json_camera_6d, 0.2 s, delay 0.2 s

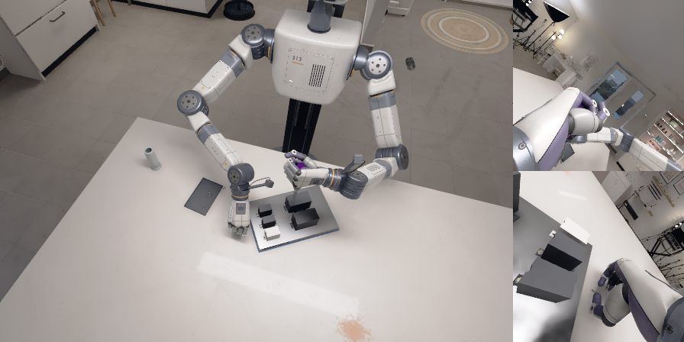R -55 210 1082, -12 58 80, 6 81 -58, 6, tips 18 32 106, 18 62 108, 6 43 74, -10 40 66, -21 39 59. L 86 -48 867, -68 -63 36, 70 -43 57, 0, tips 37 -65 102, 20 -36 71, 5 -34 71, -9 -29 69, -21 -28 68. Base. Camera 1784, 2 -56 -83
{"right": {"position": [-0.055, 0.210, 1.082], "rotation": [0.991, 0.020, 0.134, 0.062, 0.812, -0.581], "gripper": 0.006, "thumb": [0.018, 0.032, 0.106], "index": [0.018, 0.062, 0.108], "middle": [0.006, 0.043, 0.074], "ring": [-0.010, 0.040, 0.066], "little": [-0.021, 0.039, 0.059]}, "left": {"position": [0.086, -0.048, 0.867], "rotation": [0.204, -0.640, -0.741, 0.701, -0.434, 0.567], "gripper": 0.000, "thumb": [0.037, -0.065, 0.102], "index": [0.020, -0.036, 0.071], "middle": [0.005, -0.034, 0.071], "ring": [-0.009, -0.029, 0.069], "little": [-0.021, -0.028, 0.068]}, "base": [0.000, 0.000, 0.000]}

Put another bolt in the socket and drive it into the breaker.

{"right": {"position": [-0.053, 0.219, 1.095], "rotation": [0.990, 0.013, 0.139, 0.071, 0.812, -0.580], "gripper": 0.006, "thumb": [0.018, 0.031, 0.106], "index": [0.018, 0.062, 0.108], "middle": [0.006, 0.043, 0.074], "ring": [-0.010, 0.040, 0.066], "little": [-0.021, 0.039, 0.059]}, "left": {"position": [0.086, -0.049, 0.867], "rotation": [0.199, -0.644, -0.739, 0.703, -0.432, 0.565], "gripper": 0.000, "thumb": [0.034, -0.069, 0.099], "index": [0.021, -0.043, 0.055], "middle": [0.005, -0.042, 0.055], "ring": [-0.010, -0.042, 0.048], "little": [-0.023, -0.040, 0.044]}, "base": [0.000, 0.000, 0.000]}
